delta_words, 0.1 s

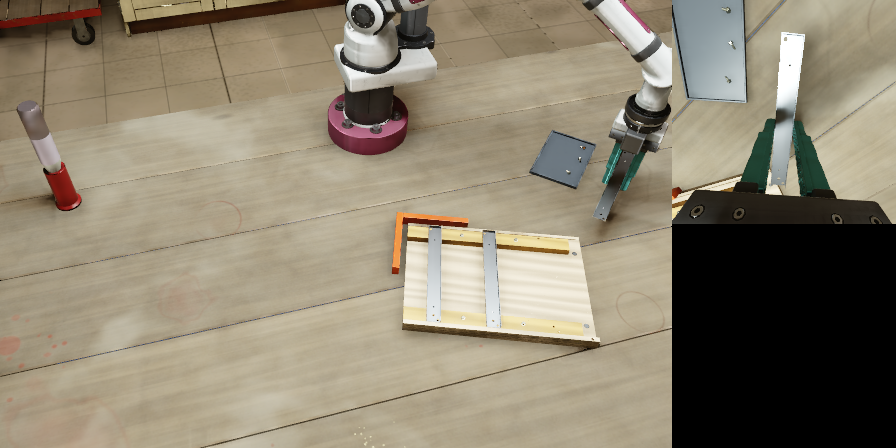R 518 840 873, 0 100 0, 85 0 -52, 22. Camera 1668, 0 74 67, 100 0 0

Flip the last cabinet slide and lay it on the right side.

R left 31 near 39 ccw 5 close 5
